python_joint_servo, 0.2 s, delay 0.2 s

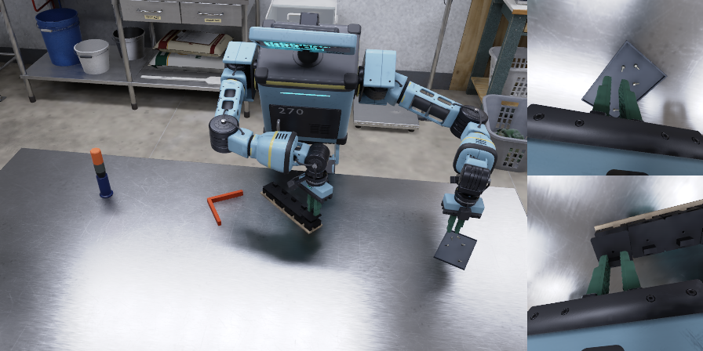R joints 111 3 -91 86 81 -87 127, 471 66 66, 1 1 -100, -70 -72 -2, 17. L joints 80 71 -50 88 80 -91 12, 490 509 60, -1 -4 -100, 1 100 -4, 13. Torso joints 368. Base. Camera 1673 74 1133, -78 -11 -61, -14 99 0
right.servo_j([1.945, 0.048, -1.587, 1.494, 1.419, -1.522, 2.221])
right.gripper.move(0.017)
left.servo_j([1.398, 1.233, -0.879, 1.539, 1.397, -1.584, 0.217])
left.gripper.move(0.013)
torso.move(0.368)
base.move(0.000, 0.000, 0.000)

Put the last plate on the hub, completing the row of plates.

right.servo_j([1.944, 0.051, -1.585, 1.498, 1.419, -1.520, 2.223])
right.gripper.move(0.000)
left.servo_j([1.352, 1.222, -0.901, 1.524, 1.342, -1.522, 0.206])
